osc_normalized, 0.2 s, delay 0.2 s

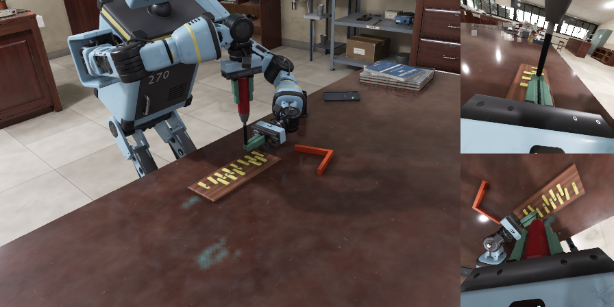R 555 -49 249, 0 -1 -100, -35 -94 1, 33. L 551 -39 77, -1 -100 -8, -100 1 0, 3. Base. Camera 1437 -889 731, -66 58 -48, 69 72 -8

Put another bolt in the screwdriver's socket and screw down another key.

[0.000, 0.000, 0.000, 0.000, 0.000, 0.000, 1.00, -0.001, 0.002, -0.004, 0.000, 0.000, 0.000, 0.76, 0.000, 0.000, 0.000]
